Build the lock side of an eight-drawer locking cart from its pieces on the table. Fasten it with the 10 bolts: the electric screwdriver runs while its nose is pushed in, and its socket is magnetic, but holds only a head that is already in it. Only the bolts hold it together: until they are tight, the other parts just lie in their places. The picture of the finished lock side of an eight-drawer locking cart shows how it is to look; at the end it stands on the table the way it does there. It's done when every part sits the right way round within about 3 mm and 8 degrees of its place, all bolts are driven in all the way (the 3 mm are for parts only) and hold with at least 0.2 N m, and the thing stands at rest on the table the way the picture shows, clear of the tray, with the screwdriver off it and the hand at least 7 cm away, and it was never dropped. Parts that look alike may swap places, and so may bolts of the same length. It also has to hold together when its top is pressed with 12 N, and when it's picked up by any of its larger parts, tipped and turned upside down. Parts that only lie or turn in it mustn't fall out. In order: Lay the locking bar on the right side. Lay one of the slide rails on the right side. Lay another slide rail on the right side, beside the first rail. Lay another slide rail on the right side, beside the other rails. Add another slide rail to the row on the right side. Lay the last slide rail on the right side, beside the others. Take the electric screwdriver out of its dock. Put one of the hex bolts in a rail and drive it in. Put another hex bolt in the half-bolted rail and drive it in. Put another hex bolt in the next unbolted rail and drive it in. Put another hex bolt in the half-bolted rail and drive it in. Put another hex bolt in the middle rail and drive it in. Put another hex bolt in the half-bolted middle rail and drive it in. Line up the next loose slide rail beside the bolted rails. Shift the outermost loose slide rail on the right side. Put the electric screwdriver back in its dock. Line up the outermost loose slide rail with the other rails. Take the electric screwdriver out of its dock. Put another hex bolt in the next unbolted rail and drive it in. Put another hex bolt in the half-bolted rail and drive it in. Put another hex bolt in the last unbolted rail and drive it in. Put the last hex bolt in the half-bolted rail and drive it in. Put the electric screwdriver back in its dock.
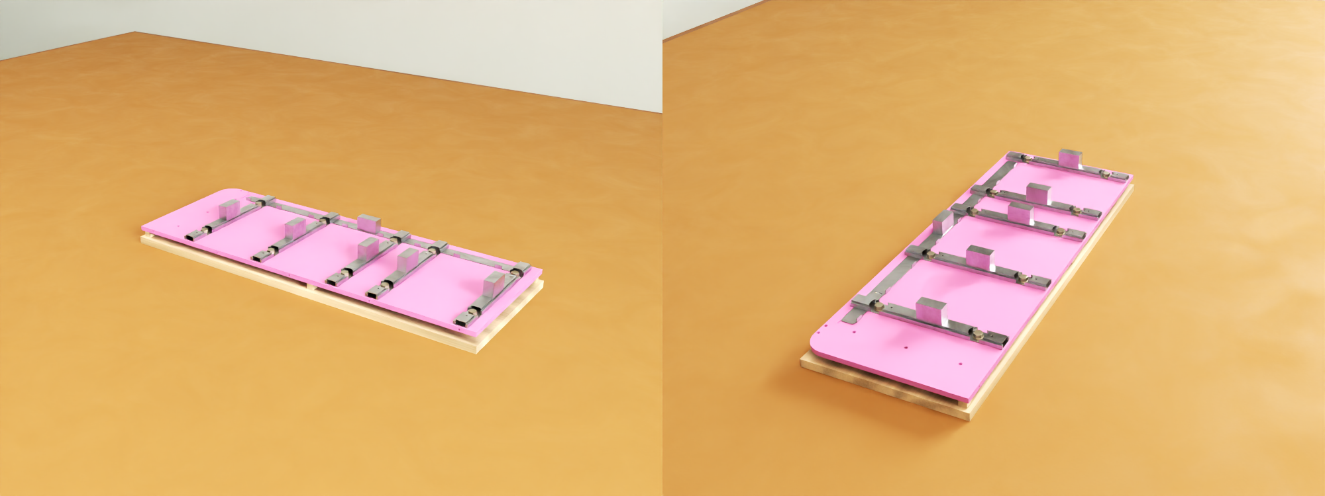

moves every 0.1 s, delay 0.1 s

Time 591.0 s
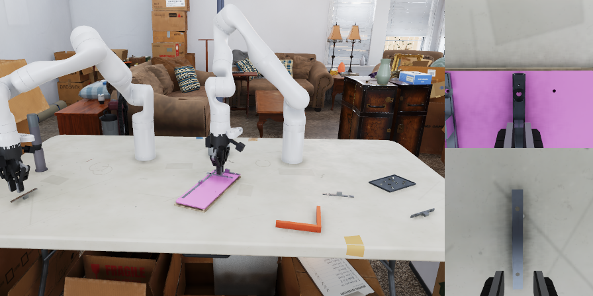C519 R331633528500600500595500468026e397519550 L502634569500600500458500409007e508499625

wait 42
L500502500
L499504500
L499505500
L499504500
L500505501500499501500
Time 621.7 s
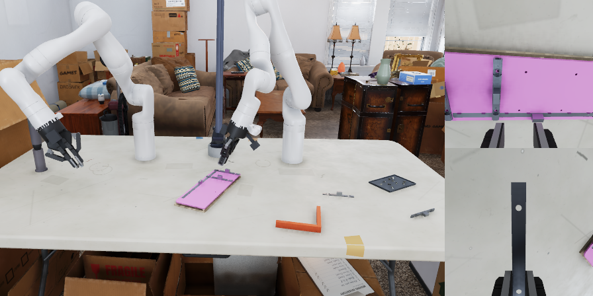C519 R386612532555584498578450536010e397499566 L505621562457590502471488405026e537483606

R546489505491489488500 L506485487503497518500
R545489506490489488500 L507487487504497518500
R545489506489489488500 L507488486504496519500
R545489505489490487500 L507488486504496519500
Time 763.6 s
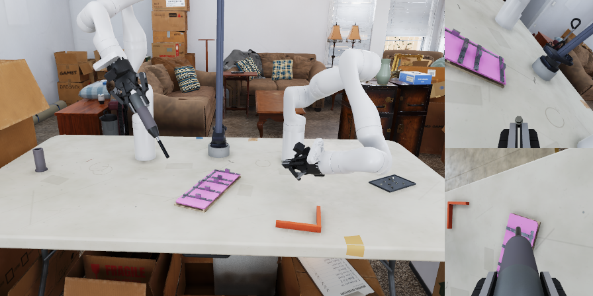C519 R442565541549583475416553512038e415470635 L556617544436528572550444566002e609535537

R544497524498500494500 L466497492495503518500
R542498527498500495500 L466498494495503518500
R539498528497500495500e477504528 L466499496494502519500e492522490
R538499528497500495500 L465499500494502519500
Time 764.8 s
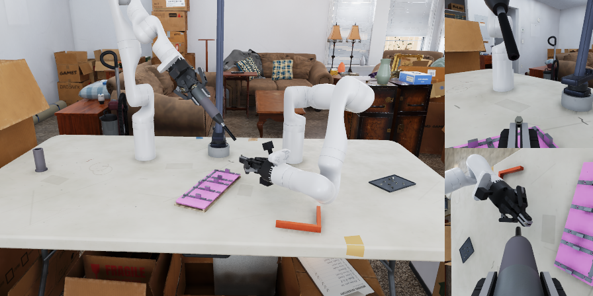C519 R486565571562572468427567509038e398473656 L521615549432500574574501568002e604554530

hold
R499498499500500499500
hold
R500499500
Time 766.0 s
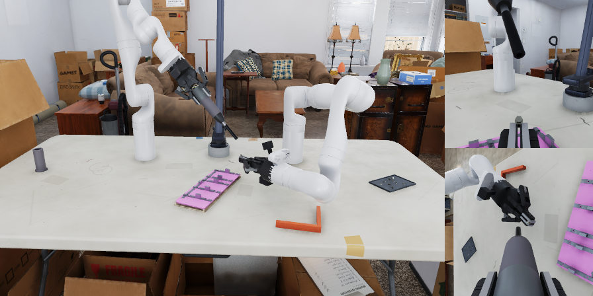C519 R486565571563571468427568508038e397473656 L522615549432500573573501568002e605553530

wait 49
R503500504501500501500 L498502505499500499500
R508501509502501502500 L495506513497500497500
R510502511504502504500 L492507518495500495500
R508503510506503505500 L491506519495500495500
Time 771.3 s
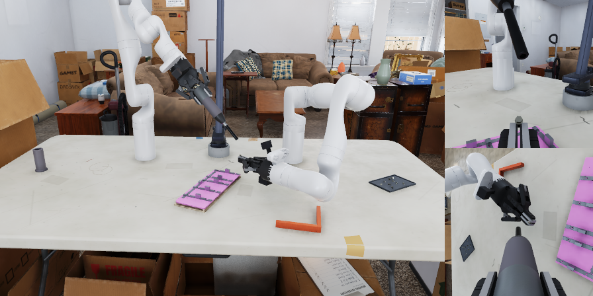C519 R488565572561573469426567510038e398473656 L521616551432502573573501568002e604552530

R506503509508504506500 L491505518495500495500
R506503509508504507500 L491505518494500495500e491477505
R506502508507504508500 L491504519494500495500
R506503508507504508500 L492505520494500495500
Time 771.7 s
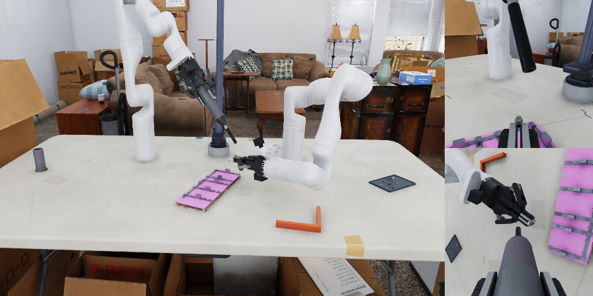C519 R491567577551582474420556522038e404472653 L516618560433514573574501568002e601541533

R506503508508505508500 L492506520494500494500
R506502509508505508500 L490506520494500494500
R506502509508506509500 L489507522494500494500
R508503510508506510500 L489508523493500494500
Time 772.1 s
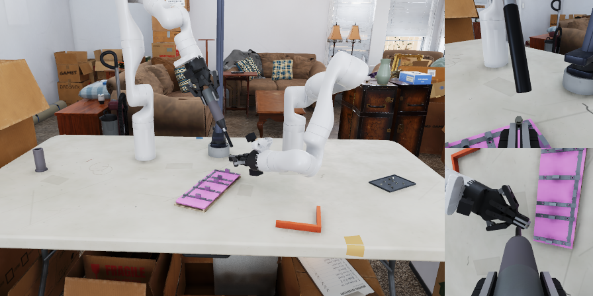C519 R493568580539590480416544532038e408471648 L512621568434524571574500568002e598535535

R509504510509506510500 L488507524493500494500
R509505511509506511500 L487507525492500493500e481476510
R509505512509507512500 L486507525492500493500
R510505513509507513500 L487505522493500494500
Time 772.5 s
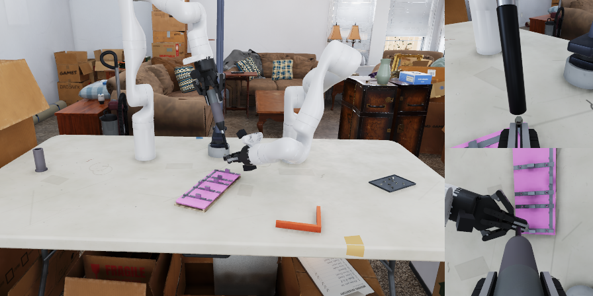C519 R497570584521597490414523546038e418470631 L506624580438538568574500567002e590524539

R509504512508507513500 L489502516494499495500
R507504511507506511500 L493500508
R506502509505505508500 L497499503499500499500
R504501505503503505500
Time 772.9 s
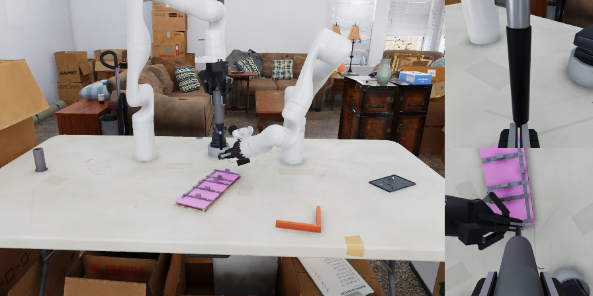C519 R500572589503600499417503556038e429472619 L502626585440546565573501568002e586519541

hold
hold
hold
R499499500
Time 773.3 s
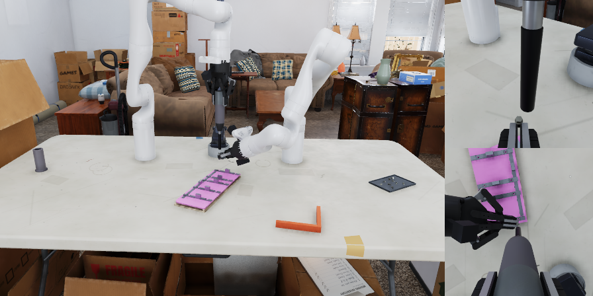C519 R501573590500600501418500558038e430473618 L502625585440546565574500568002e586519541

hold
hold
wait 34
R500499500
R499501498
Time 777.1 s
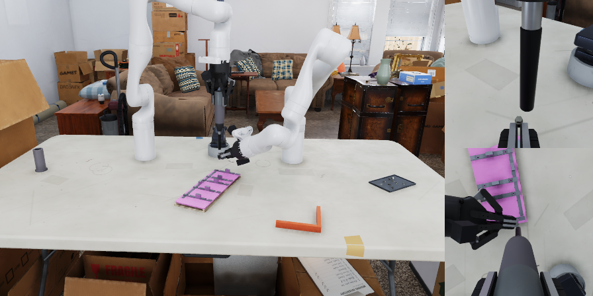C519 R500573590500600501418500558038e430473618 L502625585440546565574500568002e586519541

R499503497
R498504496
R499503497
R499502498
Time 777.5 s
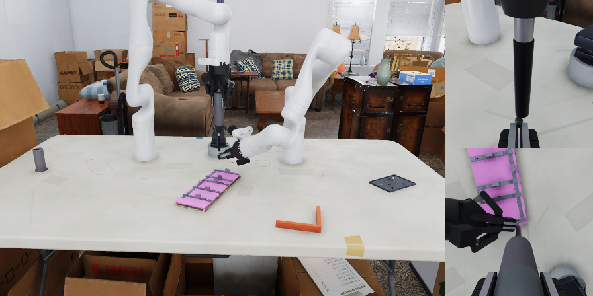C519 R500574589500600501418500558038e430473617 L502625585440546565574500568002e586519541

R500502499
hold
R500501500
hold
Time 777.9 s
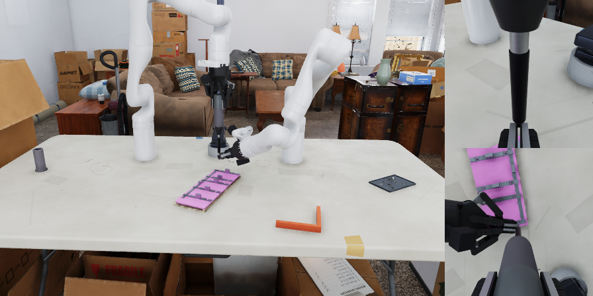C519 R500576588500600501418500558038e430473617 L502625585440546565574500568002e586519541

hold
hold
R500499500
hold
hold
R500500500
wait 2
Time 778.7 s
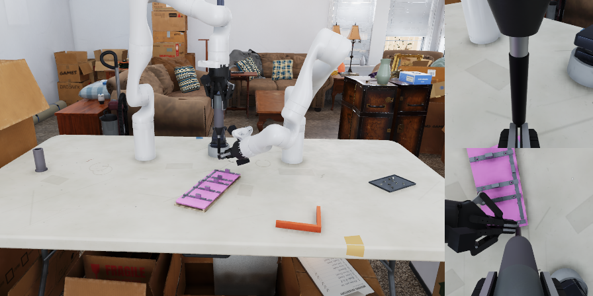C519 R500576588500600500418500558038e430473617 L502625585440546565574500568002e586519541

hold
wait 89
L500500500500500500506
hold
hold
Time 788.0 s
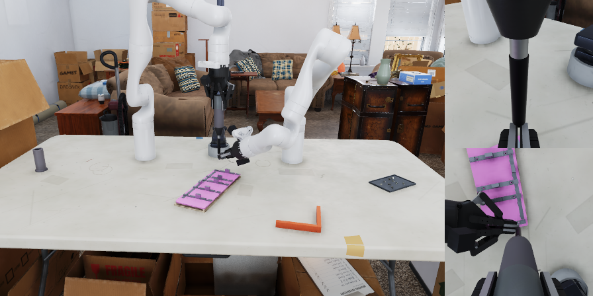C519 R500576588500600500418500558038e430473617 L502625585440546565574500568005e586519541

hold
hold
hold
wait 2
L501501499
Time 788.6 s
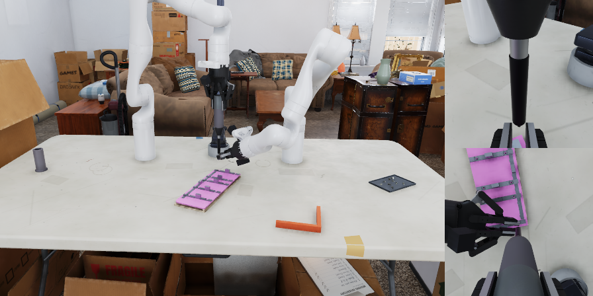C519 R500576588500600501418500558038e431473617 L502625585440546565574500568012e586519541

L503501497
L506502494
L510502491500502500500
R500503501 L515504491499504499488
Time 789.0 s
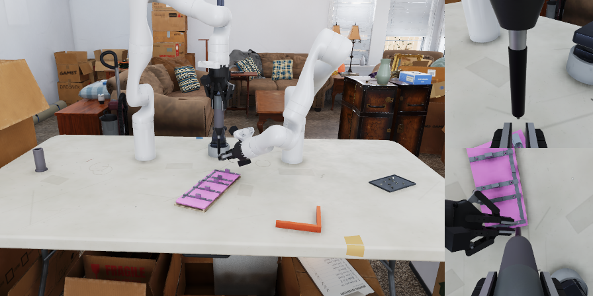C519 R500576588500600501418500558038e431473617 L504626584440546565574500568012e587520541

R501512504 L521506493499506499500
R502520505 L522510497499507499500
R501524505 L519517499499507499500
R501523502 L511518501499505499500e492512492
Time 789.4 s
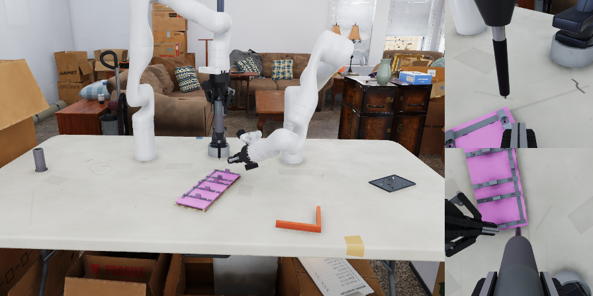C519 R500583590500600500418500557038e432473616 L512629581446548569579501561000e588521541

R500520501 L505514501
R501513500 L501511501
L500509500
R500500500 L499507500
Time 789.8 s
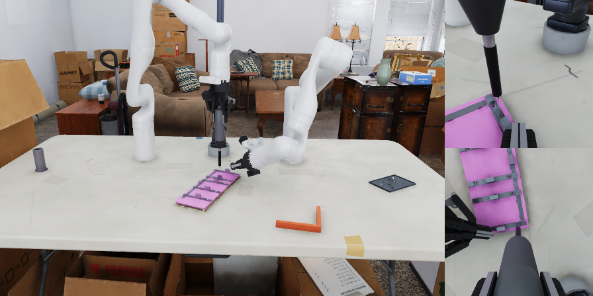C519 R501591590500600501418500557038e435475613 L514636582448548571581500559000e587526537

hold
L500501500
hold
hold
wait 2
